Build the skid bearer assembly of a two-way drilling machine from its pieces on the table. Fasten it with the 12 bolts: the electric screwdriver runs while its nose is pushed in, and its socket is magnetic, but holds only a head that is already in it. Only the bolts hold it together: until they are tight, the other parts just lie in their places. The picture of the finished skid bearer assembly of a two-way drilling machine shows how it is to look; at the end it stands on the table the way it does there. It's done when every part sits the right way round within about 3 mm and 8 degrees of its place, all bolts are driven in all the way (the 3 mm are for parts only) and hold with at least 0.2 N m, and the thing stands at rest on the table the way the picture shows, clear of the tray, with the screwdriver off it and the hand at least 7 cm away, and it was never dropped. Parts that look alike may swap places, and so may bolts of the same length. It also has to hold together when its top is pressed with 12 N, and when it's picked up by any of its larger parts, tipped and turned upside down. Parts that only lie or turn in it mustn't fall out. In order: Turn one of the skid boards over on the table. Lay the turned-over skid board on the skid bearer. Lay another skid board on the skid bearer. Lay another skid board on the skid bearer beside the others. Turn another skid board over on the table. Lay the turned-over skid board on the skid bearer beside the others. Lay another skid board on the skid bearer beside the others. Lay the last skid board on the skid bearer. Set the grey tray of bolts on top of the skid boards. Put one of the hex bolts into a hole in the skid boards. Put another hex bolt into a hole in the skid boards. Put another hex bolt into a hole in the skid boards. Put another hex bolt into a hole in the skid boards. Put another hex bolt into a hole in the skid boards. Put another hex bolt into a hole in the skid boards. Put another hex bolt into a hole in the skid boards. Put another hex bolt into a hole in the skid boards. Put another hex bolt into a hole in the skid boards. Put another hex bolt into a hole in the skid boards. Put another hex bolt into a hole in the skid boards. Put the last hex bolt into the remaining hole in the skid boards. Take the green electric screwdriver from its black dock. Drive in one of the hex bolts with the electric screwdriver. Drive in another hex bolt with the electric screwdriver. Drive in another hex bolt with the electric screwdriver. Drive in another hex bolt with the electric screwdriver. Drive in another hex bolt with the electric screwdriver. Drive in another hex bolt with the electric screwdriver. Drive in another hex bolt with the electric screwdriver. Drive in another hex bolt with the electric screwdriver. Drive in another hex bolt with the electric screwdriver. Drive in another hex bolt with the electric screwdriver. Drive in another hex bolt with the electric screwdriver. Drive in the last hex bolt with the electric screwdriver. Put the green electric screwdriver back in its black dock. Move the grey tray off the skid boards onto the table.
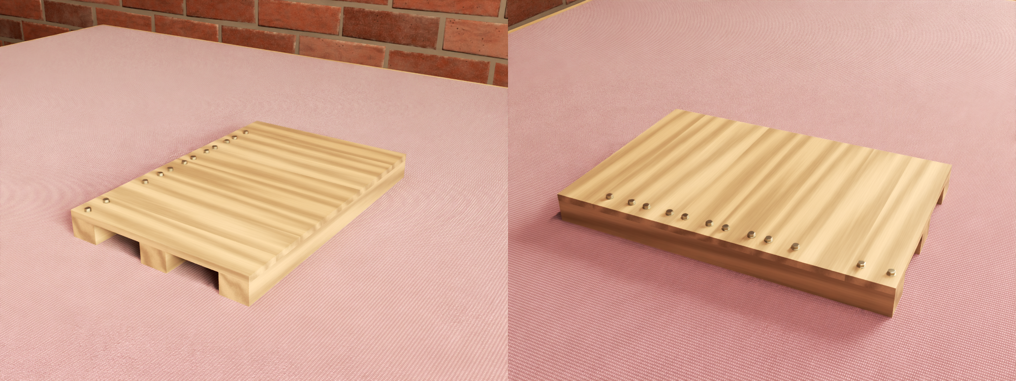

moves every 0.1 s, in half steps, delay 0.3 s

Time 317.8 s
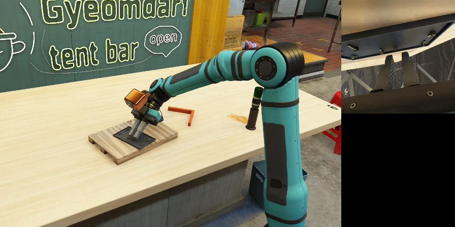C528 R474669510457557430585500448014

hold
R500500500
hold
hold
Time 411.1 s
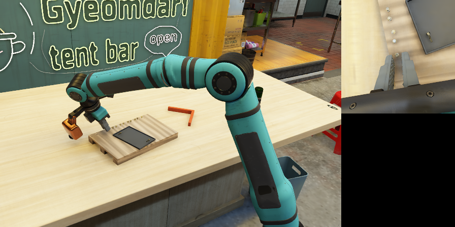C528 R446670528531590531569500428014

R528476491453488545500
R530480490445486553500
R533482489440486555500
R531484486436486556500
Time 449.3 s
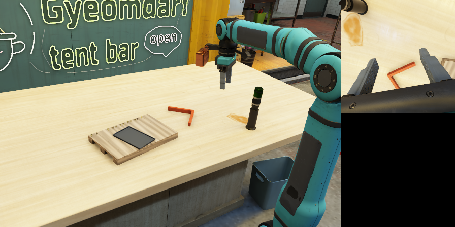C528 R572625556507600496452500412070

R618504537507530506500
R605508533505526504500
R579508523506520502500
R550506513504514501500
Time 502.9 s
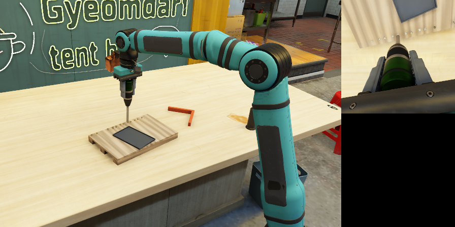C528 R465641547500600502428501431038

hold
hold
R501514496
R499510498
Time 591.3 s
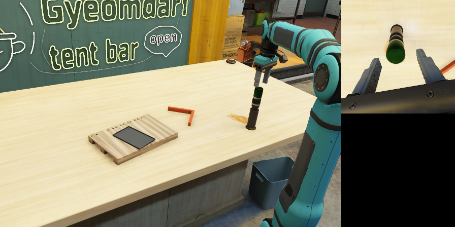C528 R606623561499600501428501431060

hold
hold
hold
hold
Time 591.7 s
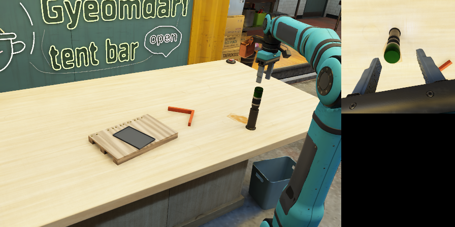C528 R606619558500600501428501431060

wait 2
R497496495500500500540
R488494490500500500540
R468490482500498500538
R441486472
R415484464500496500500
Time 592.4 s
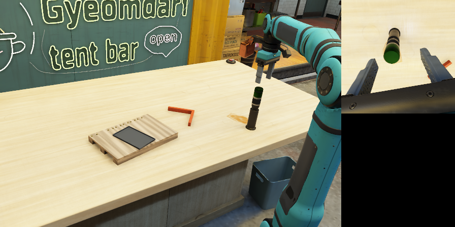C528 R606618557500600501428500431094

R392490458500496500500
R378500454500494500500
R370512451
R367518450499496502500
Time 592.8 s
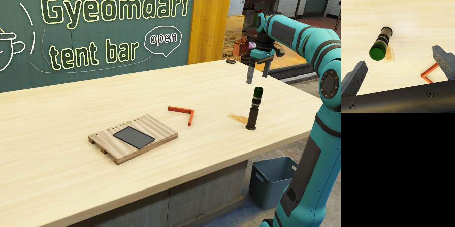C528 R594617553500600501429501430110

R363520449499496502500
R363522449499494502500
R365528450
R369534451499494502500
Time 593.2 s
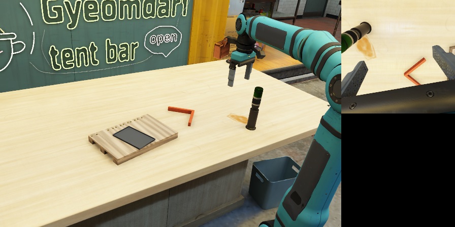C528 R572619545500600501431501428110

R370540453
R367542455499494502500
R367542455
R367542455499496502500
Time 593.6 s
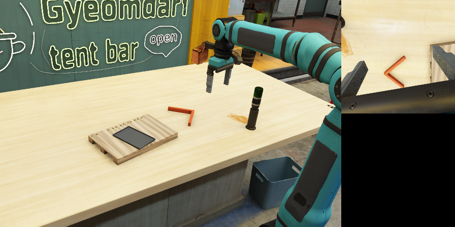C528 R551624537500600501433501426110

R370544453499496502500
R374544454499494502500
R375546457
R378548460499496502500
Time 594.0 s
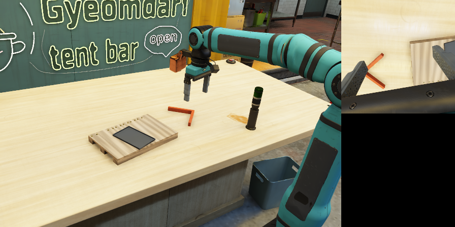C528 R526632529500600501435501424110

R380550461499496502500
R383554459499496502500
R383558457499494502500
R387564458
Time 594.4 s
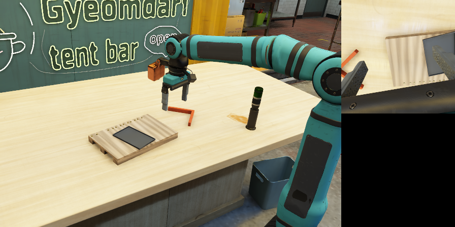C528 R509639523500600501437501423110

R394568465499496502500
R410568472
R435562479499498502500
R460550486
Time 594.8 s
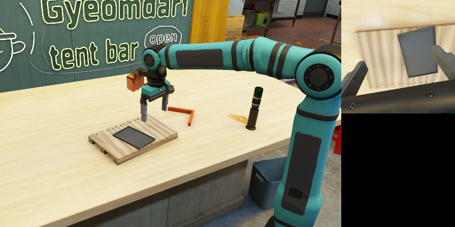C528 R490649516500600501439501421110

R481532492
R493518496
hold
hold
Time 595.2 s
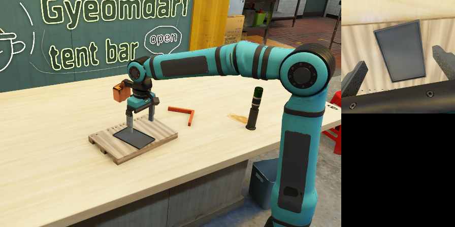C528 R481659513500600500440500420110

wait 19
R500498500
R499504502
R494512505
R489522509
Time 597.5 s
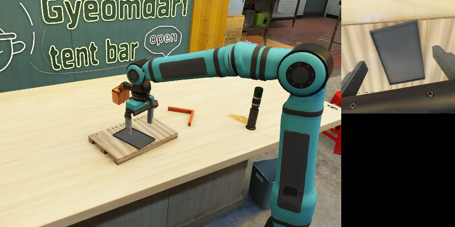C528 R481660513500600500440500420110

R481532515
R478540519
R478546519
R483542514
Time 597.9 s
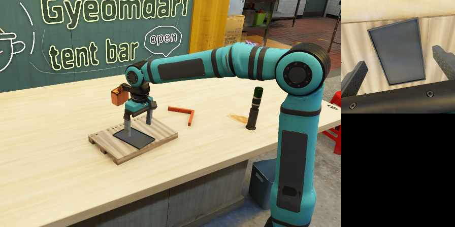C528 R479663514500600500439500420110

R489536509
R495526503
R499518502
R502510501
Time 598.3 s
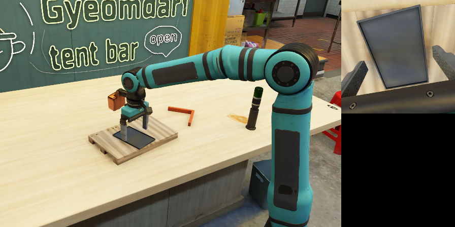C528 R475671517500600500439500420110

R502506501
hold
R502500499
R502498499500498500470
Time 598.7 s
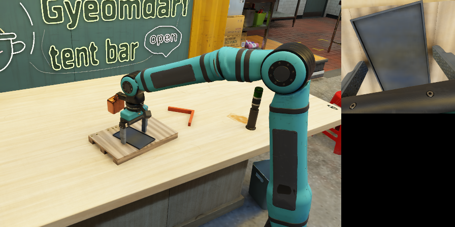C528 R475673517500600500439500420110

hold
hold
hold
hold
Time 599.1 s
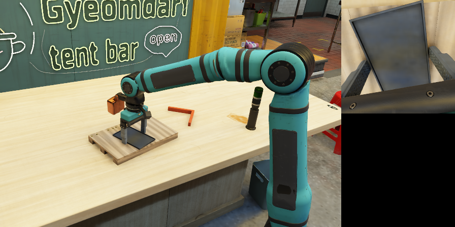C528 R475674517500600500440500420096

hold
R502496501
R502492499
R501486498
R502478499
R502470499
R504466499
R502462499
R500466500
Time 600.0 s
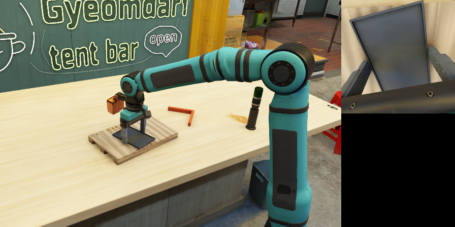C528 R475672517500600500440500420096

R500472500
hold
R502488501
hold
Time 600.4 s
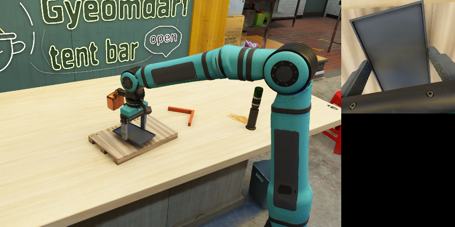C528 R475668517500600500440500420096

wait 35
R501490496
R498488493
R492484483
R487482473
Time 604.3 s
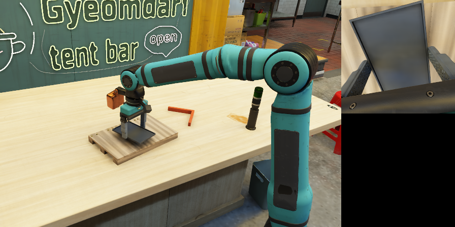C528 R475667517500600500440500420096

R480480461
R475480449
R469482437
R461484426
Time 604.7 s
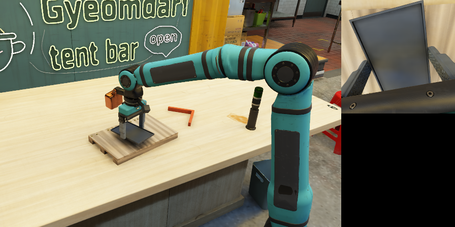C528 R472666512500600500440500420096

R452488415
R446490409
R443496404
R441502401
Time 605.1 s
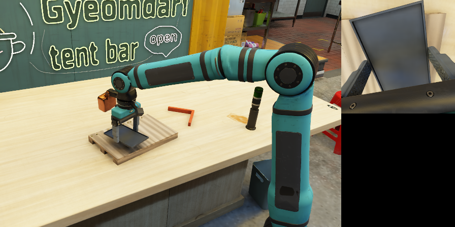C528 R467664502500600501440500420096

R443510402499500502500
R445516404
R449520410
R452524417
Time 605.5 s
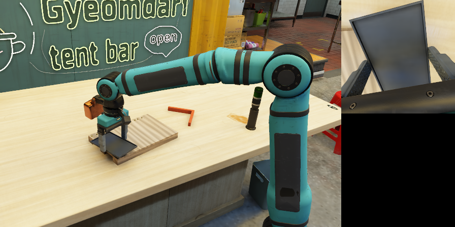C528 R457666486500600501440500420096

R458526423
R464528431
R472528440
R477528451
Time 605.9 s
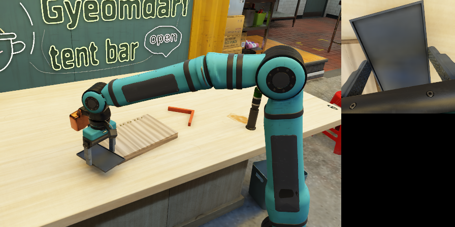C528 R448671472499600500440500420096

R484524464
R488518476
R494512486
R496506493
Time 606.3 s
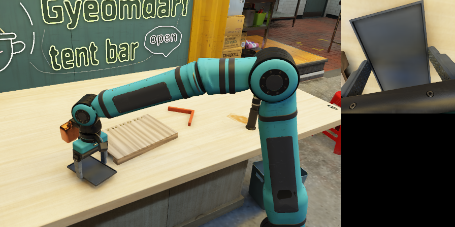C528 R444677463499600500440500420096

R499502498
R501498498
R502496499
R502496499
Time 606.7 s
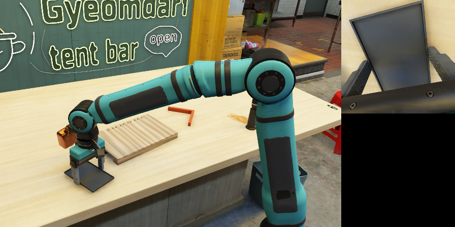C528 R442679461499600500440500420096

R502496499
R502498501
R504500501
hold
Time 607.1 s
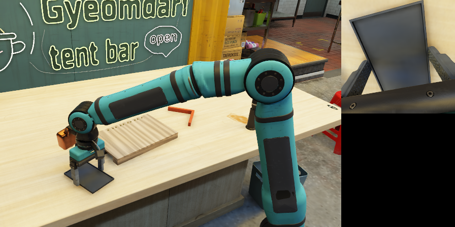C528 R442680461499600500440500420096

R504498501
hold
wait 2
R502498499
hold
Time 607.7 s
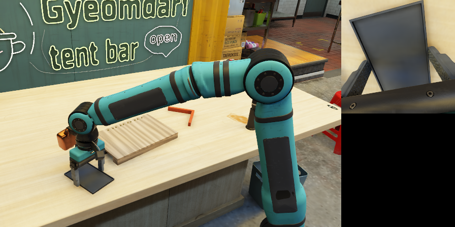C528 R443681461500600500440500420096

hold
hold
R502504501500500500514
hold
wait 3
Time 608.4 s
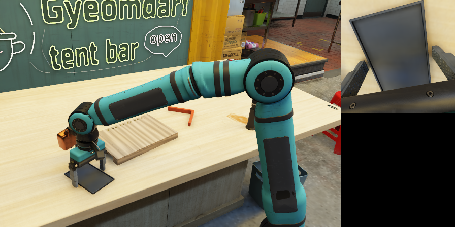C528 R443681461500600500440500420110

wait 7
R502498499
R502490499
R502476494
R500460492
R498442485
R494430477
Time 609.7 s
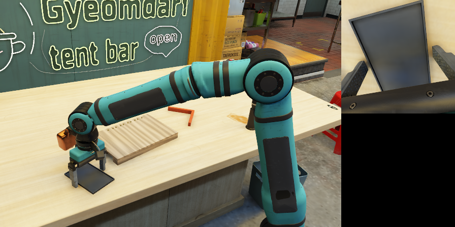C528 R442680461500600500440500420110

R488418469
R481410465
R479410467
R480418469
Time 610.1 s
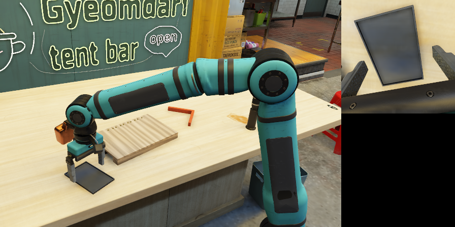C528 R441670458500600500440500420110

R486436475
R492456483
R496476493
R499486498
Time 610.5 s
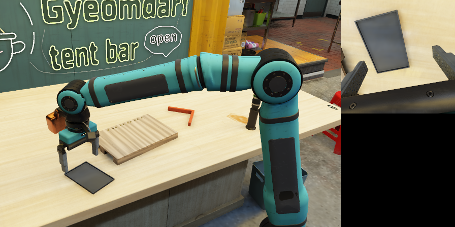C528 R438657453500600501440500420110

hold
hold
hold
hold
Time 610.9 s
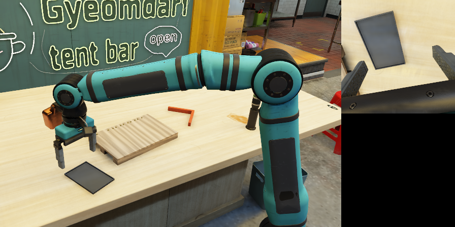C528 R437654452500600500440500420110

hold
hold
hold
hold
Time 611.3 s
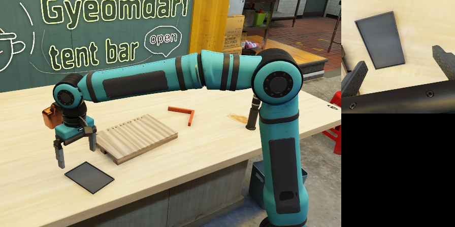C528 R437654452500600500440500420110

hold
hold
hold
hold
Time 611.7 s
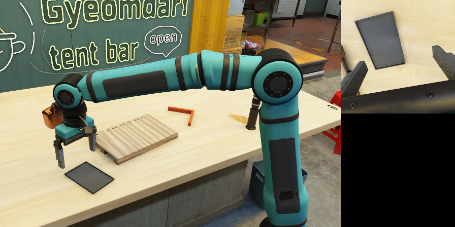C528 R437654452500600500440500420110

done
